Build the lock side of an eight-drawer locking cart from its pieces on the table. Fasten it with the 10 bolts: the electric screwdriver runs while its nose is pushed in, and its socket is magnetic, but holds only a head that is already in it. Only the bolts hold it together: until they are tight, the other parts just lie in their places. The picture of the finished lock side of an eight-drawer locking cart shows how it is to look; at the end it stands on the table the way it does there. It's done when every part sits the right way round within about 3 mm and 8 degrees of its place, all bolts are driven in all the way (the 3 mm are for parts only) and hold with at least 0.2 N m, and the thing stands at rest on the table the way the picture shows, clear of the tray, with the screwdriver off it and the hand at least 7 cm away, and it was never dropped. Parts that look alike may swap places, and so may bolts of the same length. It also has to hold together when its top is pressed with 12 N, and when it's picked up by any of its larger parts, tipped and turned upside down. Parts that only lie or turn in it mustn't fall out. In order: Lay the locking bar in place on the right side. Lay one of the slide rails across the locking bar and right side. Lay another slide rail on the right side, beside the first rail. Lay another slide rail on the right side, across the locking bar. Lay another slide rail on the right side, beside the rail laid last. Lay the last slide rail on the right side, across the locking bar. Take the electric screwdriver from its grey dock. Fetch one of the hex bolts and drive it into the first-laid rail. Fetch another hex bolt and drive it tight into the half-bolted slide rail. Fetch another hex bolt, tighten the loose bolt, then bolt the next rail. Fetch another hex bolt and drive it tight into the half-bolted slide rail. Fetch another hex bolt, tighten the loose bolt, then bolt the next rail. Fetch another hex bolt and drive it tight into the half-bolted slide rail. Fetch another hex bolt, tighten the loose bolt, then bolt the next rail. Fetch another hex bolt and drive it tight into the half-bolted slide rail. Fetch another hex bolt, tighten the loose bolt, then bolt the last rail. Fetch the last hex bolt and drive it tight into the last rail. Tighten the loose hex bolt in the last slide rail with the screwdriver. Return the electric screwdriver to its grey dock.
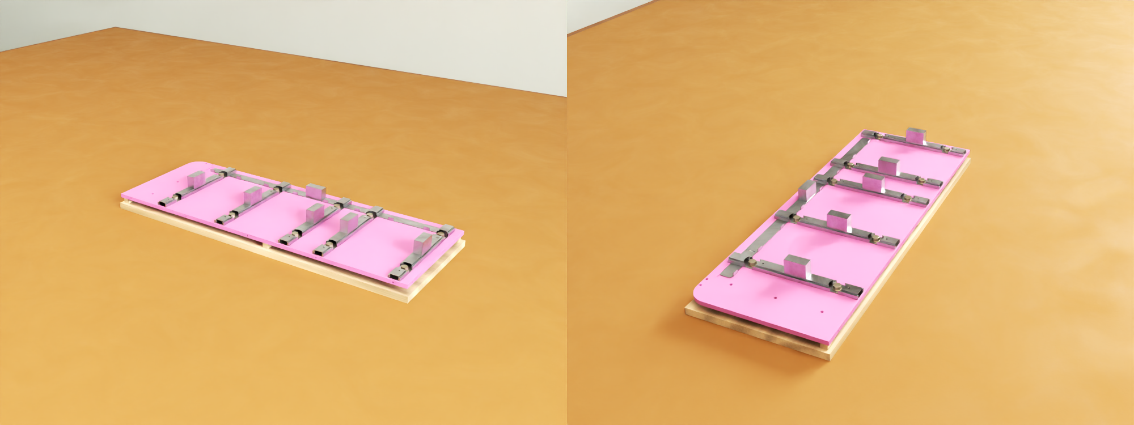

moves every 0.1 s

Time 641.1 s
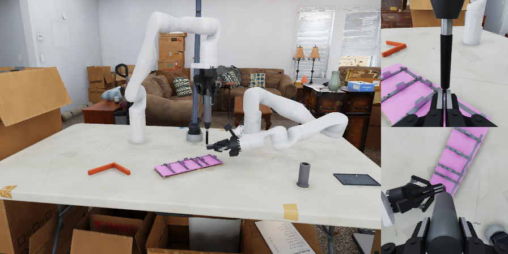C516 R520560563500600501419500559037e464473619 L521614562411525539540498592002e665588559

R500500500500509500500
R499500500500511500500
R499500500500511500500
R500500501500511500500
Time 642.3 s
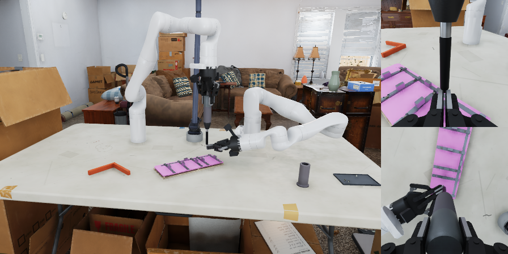C516 R519561563500600501436500577037e465473621 L521614562411525539540498592002e665588559

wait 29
L500501500500500500514
L500501500500500500504
hold
hold
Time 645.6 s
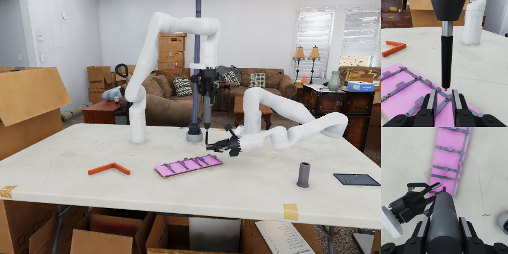C516 R519561563500600501436499577037e466473620 L521615562411525539540498592017e665588560

hold
hold
hold
L504498498
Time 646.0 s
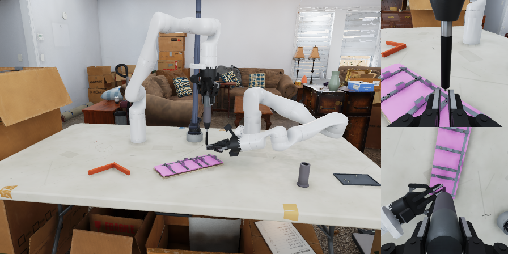C516 R519561563500600501436499577037e466473620 L521615562411525539540498592010e665588560

L509497496
L520496492501499498500
L530495489502499496500
R500497500 L542495485504498492500
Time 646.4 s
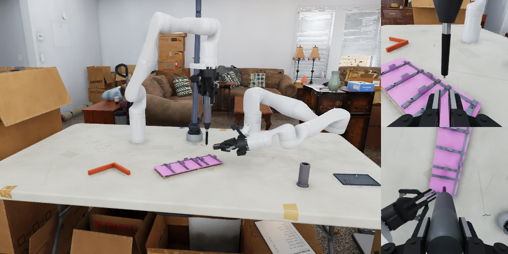C516 R519561563500600501436499577037e466473620 L529613559412527538539496592010e670585564

R500495500 L549496485507497488500e519462520
R499494500500499500500 L554497485509495484500
R498494501500497500500 L556498486510494482500
R496498502500494500500 L556499487510493480500
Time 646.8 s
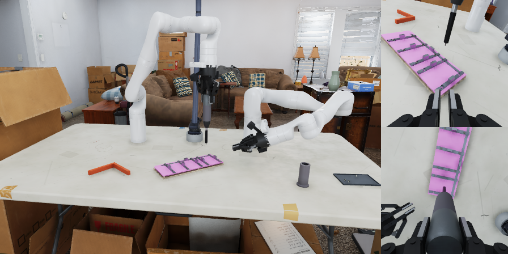C516 R519559563500600501434499575037e465473620 L553612552417543536527475593010e678566573

R495502504500492499500 L556500487510492480504
R493506504500490500500 L556500487509490480500e502446520
R492508504500489500500 L557501487509489480500
R491511505500487500500 L557501488509489480500
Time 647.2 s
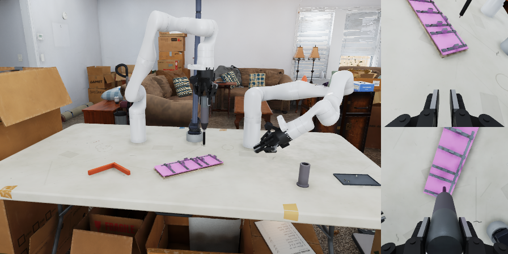C516 R516562565500600501425499566037e462471621 L574612547426559531507461592014e680543582

R490512505500486500500 L557501488508488480497
R491511506500486500500 L557502488507487480500e492459515
R491512505500487500500 L557504488507486480500
R492513505500489500500 L557504488507486481500
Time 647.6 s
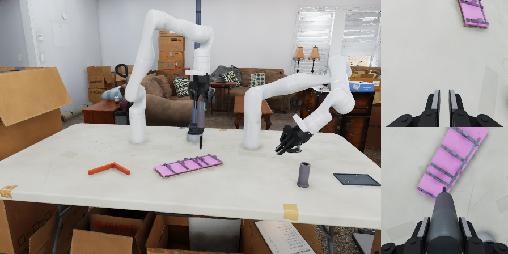C516 R512568567500600501412500548037e459470622 L600613541441576525474453584011e677526589

R494514504500491500500 L557503487505485481500
R496513503500493500500 L556504488504484481500e488472508
R496512501500496500500 L557504489504484482500
R498511501500498500500 L558505489503483482500
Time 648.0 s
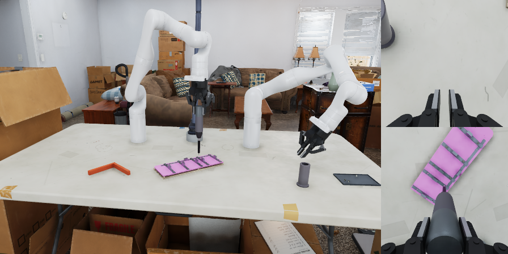C516 R510574569500600501408500540037e458469622 L624614536457588518445458572011e672514592

R500510501 L558505488502483483500
R500507501 L558505487501483483500
R500505500 L559505486500482483500e492487502
L558505486499482483500
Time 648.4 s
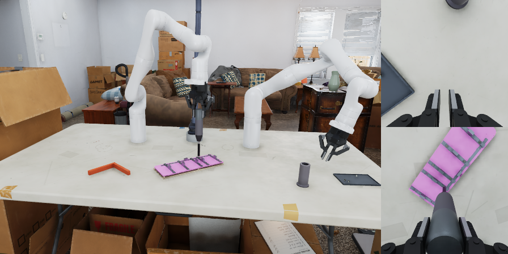C516 R510578569500600501408500540037e459470622 L648617530475596510420473554011e668507594

L557506488498482484500
L552506489497483486500
L548508490496484487500
L541510490496486488500e498499497
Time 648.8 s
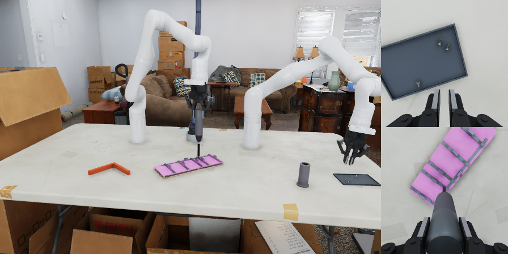C516 R510578569500600501408500540037e459470621 L670619526492600503406492533011e666504593

L533513491497488490500
R500499500 L521515494498492494500
L509515497
L502511498
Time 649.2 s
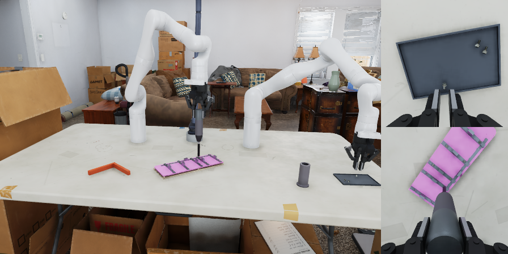C516 R510578569500600501408500540037e459470621 L678625524499600500403499524011e666506592

hold
hold
hold
hold
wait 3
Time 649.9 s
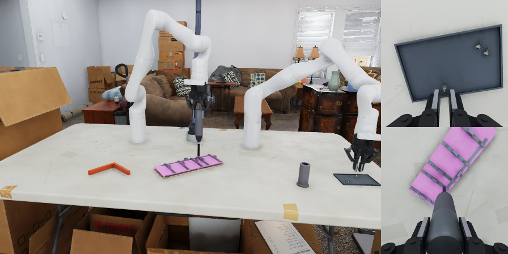C516 R510578569500600501408500540037e459470621 L678626523499600500403499524011e667506591

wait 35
R501499500 L500502500
R501501500 L500505501
R501502500 L500510501
R500502500 L499513500500501500500
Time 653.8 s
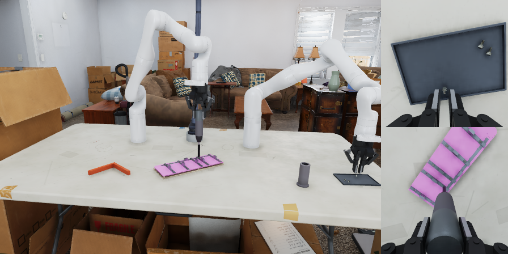C516 R511579569500600501408500540037e459470621 L678628524499600500403499524011e667507591

R500501500 L499513499
R500501500 L499510499
L500506499
L500503499
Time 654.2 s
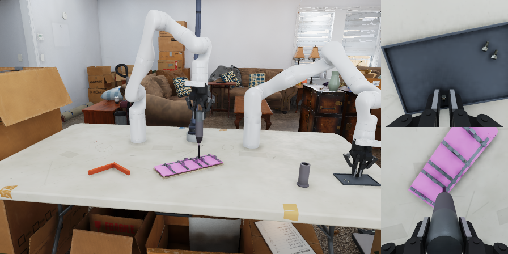C516 R511580569500600501408500540037e459470621 L677632523499600500403499525011e668510589

hold
L501500500500500499496
hold
hold
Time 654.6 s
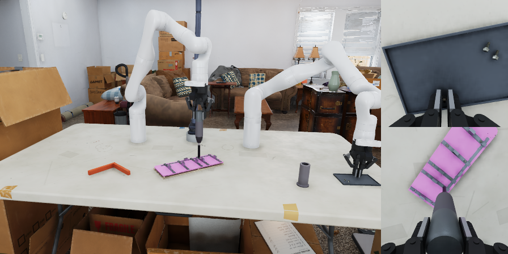C516 R511580569500600501408500540037e459470621 L678632523500600500403500525006e668509589

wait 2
L499499497
L499498494
L499499492
R500499500 L499501493
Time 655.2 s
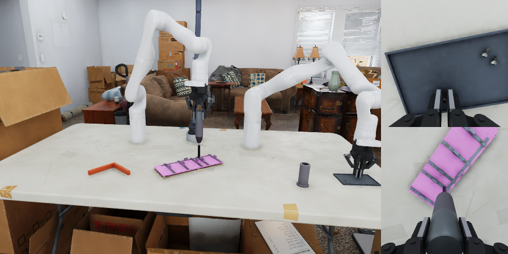C516 R511580569500600501408500540037e459470621 L677632521500600500403500525006e667510587

L499502496
L500501498499500500504
L501500500
hold
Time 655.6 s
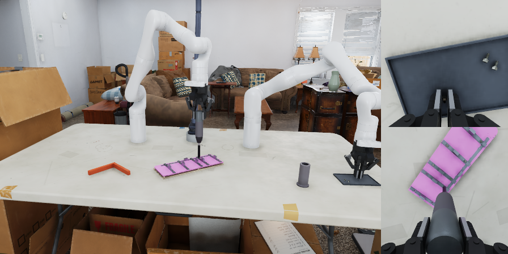C516 R511580569500600501408500540037e459470621 L677632520500600499403500525007e667510587

hold
hold
L501500503
L501500506
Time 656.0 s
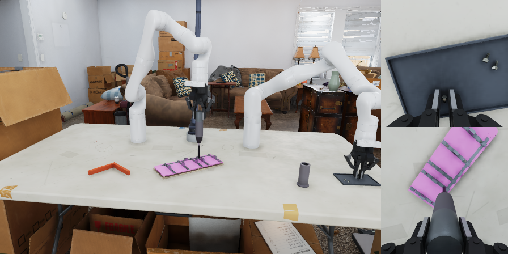C516 R511580569500600501408500540037e459470621 L677632520500600499403500525011e667510587

L502500508
L502501508
hold
L500501503
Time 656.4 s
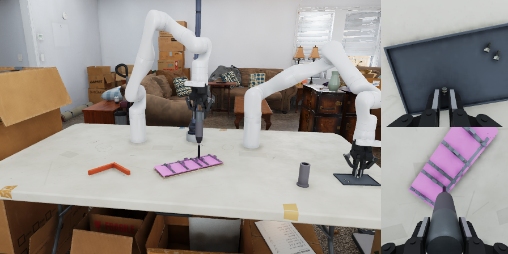C516 R511580569500600501408500540037e459470621 L678632523500600499403500525011e668509589

hold
L500501501
hold
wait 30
R500500500 L501501501
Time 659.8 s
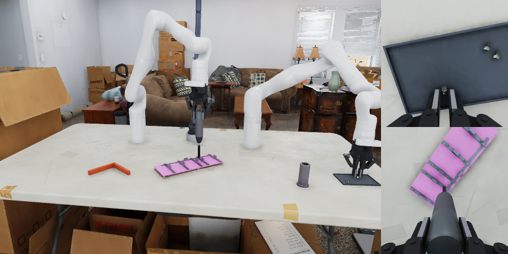C516 R511580569500600501408500540037e459470621 L678632523500600499403500525011e668509589

hold
R500501500 L501501501501500500495
L500501501501500500495
R500501500 L500499500500500500500
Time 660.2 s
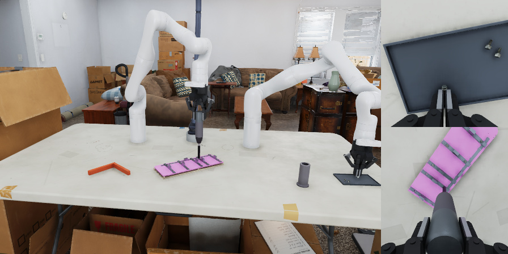C516 R511580569500600501408500540037e460471621 L678632524500600500403500525002e668509589

hold
L500501499
L500501499
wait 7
R500500500
hold
hold
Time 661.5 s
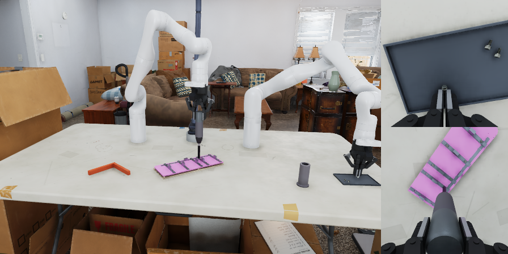C516 R511580569500600501408500540037e460470621 L678632524500600500403500525002e668509589

hold
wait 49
R500501500 L500499500
R500502500 L499494500e501499504
R500504500 L497486501500501501500
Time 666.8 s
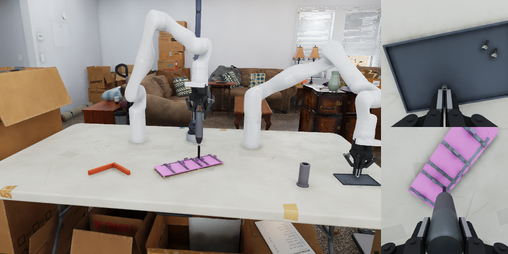C516 R511580569500600501408500540037e460471621 L678631524500600500403500525002e668509590

R500504500 L491478502501503503500
R500504500 L480475503502507506500
L465479505503511509500
L454485509504514513500
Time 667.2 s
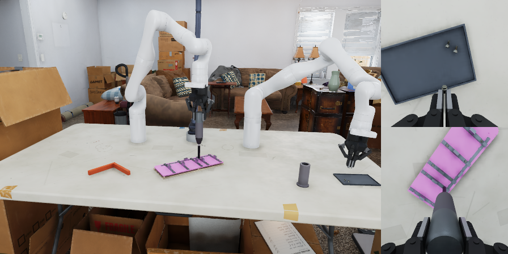C516 R511581569500600501408500540037e460471621 L667622526490599504407489536002e667506592

L447491510504517516500e507509500
L446494511503518517500
L444496512503518518500e511517498
L444495513502517518500
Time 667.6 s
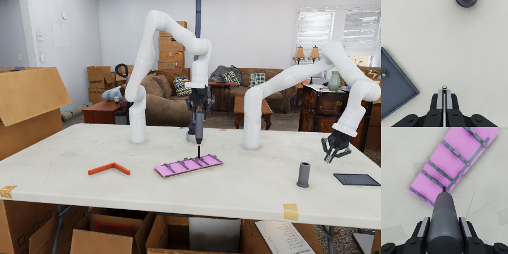C516 R511581569500600501408500540037e460471621 L644619530469594513424468557002e669509593

L443496513501517518500
R500501500 L444497512499517518500e512522497
R499499500 L444498512498516517500
R499498500 L446498512497515516500
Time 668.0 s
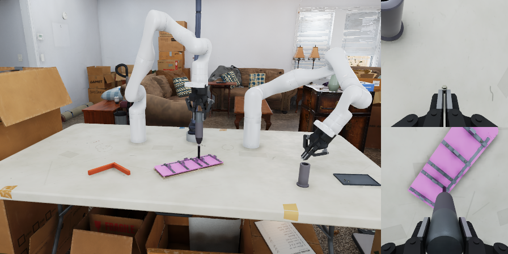C516 R510581569500600501408500540037e460471621 L621617536452585521449454573002e673517591

L445499512496515516500e510524494
R500499500 L445500512495515516500
L445500512494514514500
L445499512493514513500e506523490
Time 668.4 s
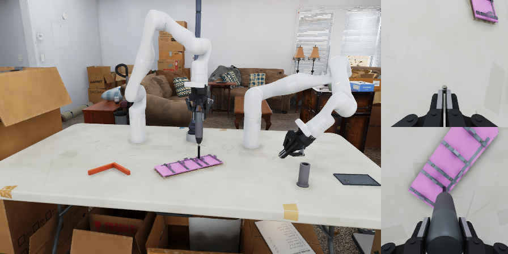C516 R510581569500600501408500540037e459470621 L601617540441577526473452583002e676526588

L445499514492513513500
L445500515491512512500
L445500514491512511500
L445501513490512510500e498522480
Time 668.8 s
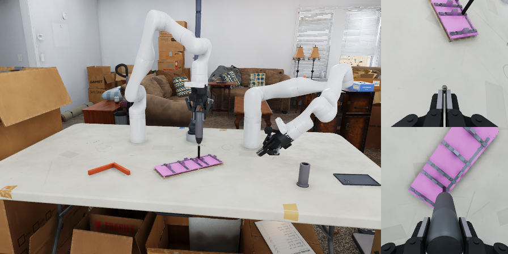C516 R510581569500600501408500540037e459470621 L575617547433568530501461592002e677535582

L446502514489512509500
L446502515489511509500
L447502515489511508500
L448502514489511508500
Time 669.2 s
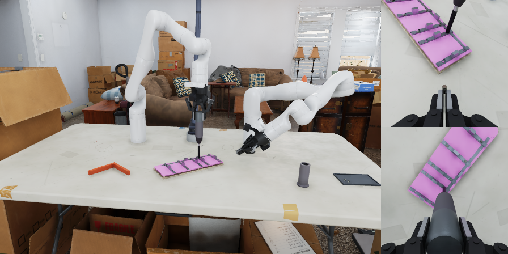C516 R510581569500600501408500540037e459470621 L555618553431565531519474595002e673542571

L450503514489510508500
L453504514489509507500e481515469
L458505513490508506500
L462506511492507506500
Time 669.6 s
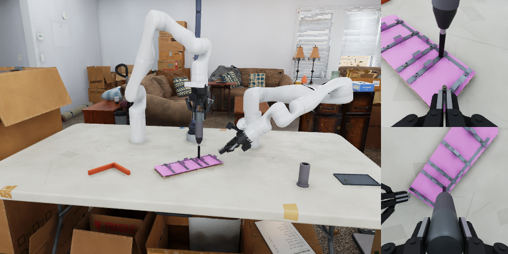C516 R510581569500600501408500540037e459470621 L535619560429563532534491594002e665548557

L468508509493505505500
L473511508495503503500
L480514506
L487515503
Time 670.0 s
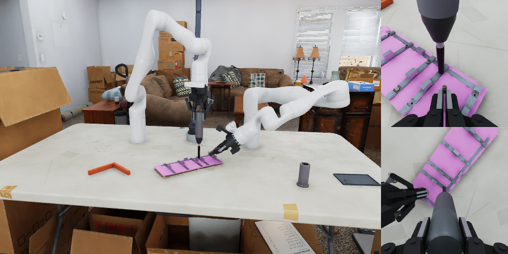C516 R510581569500600501408500540037e459470621 L523624564428561532540499592002e656550547

L493513502
L497511501
L499508500500500500500
L500506500
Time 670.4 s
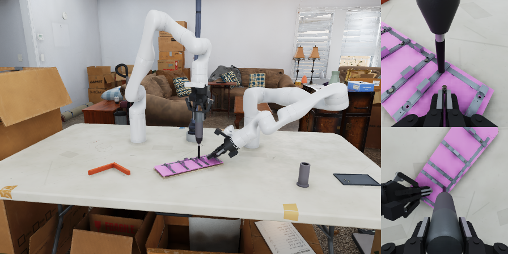C516 R510581569500600501408500540037e459470621 L522628564428561532540499592002e654553545

hold
hold
hold
hold
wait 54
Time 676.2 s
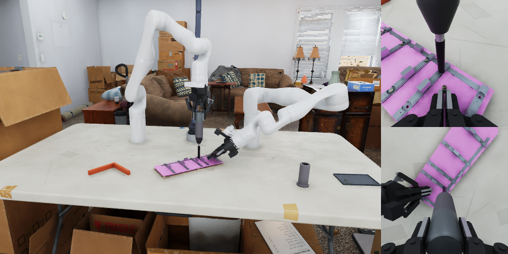C516 R510581569500600501408500540037e459470621 L522628564427561532540499592002e654553545

R500498500
R500495500
R501489500
R501479500
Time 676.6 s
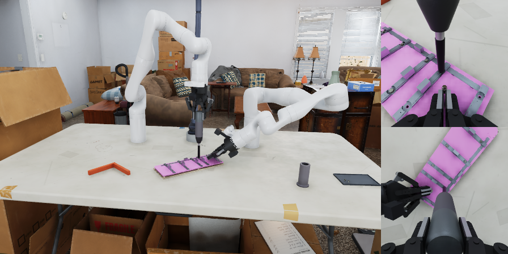C516 R510579569500600501408500540037e459470621 L522628564427561532540499592002e654553545

R500472500
R499465500 L501501499
R500459499 L501499499
R505454499 L500496499500500501500
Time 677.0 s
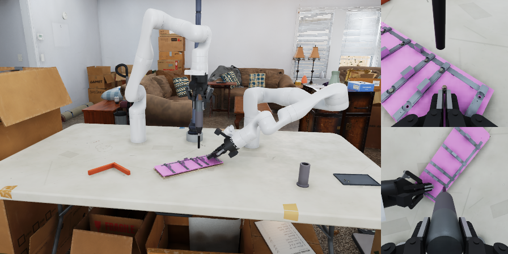C516 R510565569500600501408500540037e456468623 L522628564428561532540499592002e654553545

R511457499 L499491499501500504500
R520474499 L499486500503500507500
R524494499 L499482500505500511500
R520506499 L499478501507500516500
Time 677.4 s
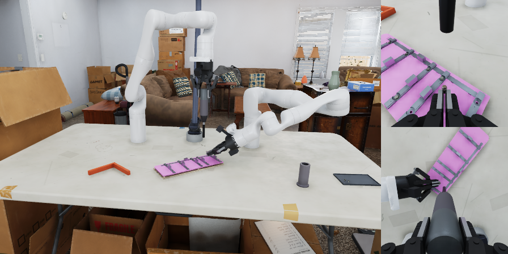C516 R517554568500600501408499540037e460470622 L522622564422553534540499592002e660562549

R511505498 L498476501508500519500
R504502499 L498478501507500519500
R501500500 L499482501506500516500
L500488501504500511500
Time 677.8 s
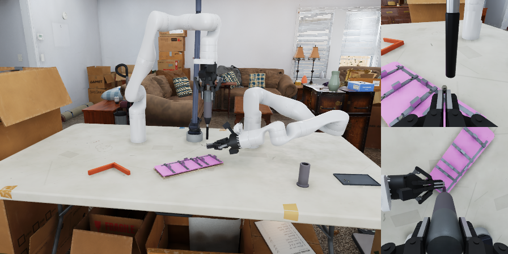C516 R520556568500600501408500540037e462471621 L521614564412528538540500592002e666588560

L499493500503501506500
hold
hold
hold
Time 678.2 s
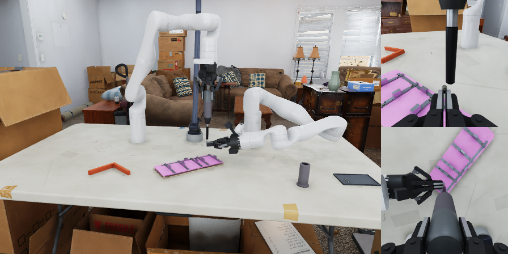C516 R520556568500600501408500540037e462471621 L521612564411522539540500591002e666593562

L500500500
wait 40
R500500498500499500500
R499501496
R499502495
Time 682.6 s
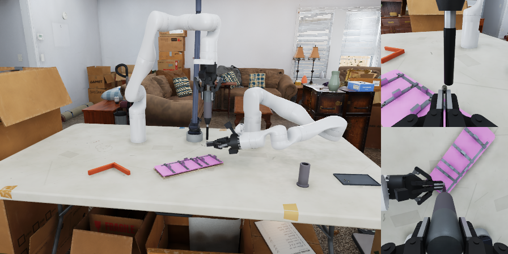C516 R520557567500600501408500539037e462472620 L521612564411523539540500591002e666593562

R499502497
R500502499500499500500 L500499500
R500502500
R500501500500497500500
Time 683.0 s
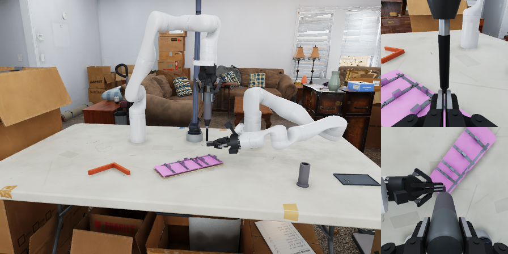C516 R520558566500600501408500538037e462472620 L521612564411523539540500591002e666593562

R501500500500492500500
R500500500500489500500
R500499500500488500500
R500499500500489500500
